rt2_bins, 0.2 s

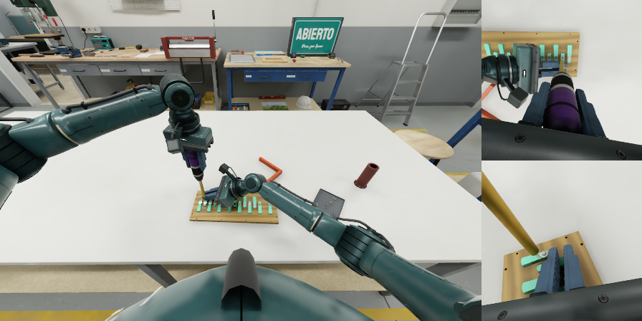R 492 130 33, 15 84 -51, 99 -17 0, 8. L 467 131 218, 3 0 -100, 25 97 0, 32. Base. Head 0 42. Camera 113 0 551, 74 0 -67, 0 -100 0

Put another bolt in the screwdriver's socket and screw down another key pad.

0 128 128 128 128 128 128 234 127 129 117 128 128 139 255 128 128 128 128 128
